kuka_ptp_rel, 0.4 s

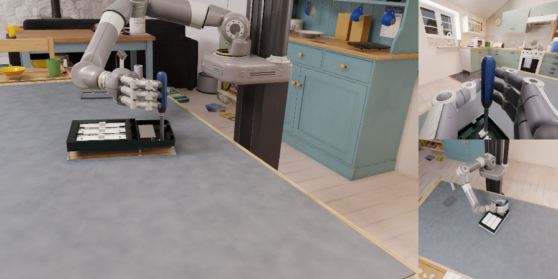R joints 21 74 51 88 4 91 -64, 476 350 188, -61 79 -3, 79 61 -1, 21, tips 0 -25 176, 30 19 178, 0 20 178, -30 20 177. Torso joints 704. Base. Camera 809 1403 490, -40 -84 -37, -91 41 5

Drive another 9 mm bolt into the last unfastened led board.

GRIP(5.8)
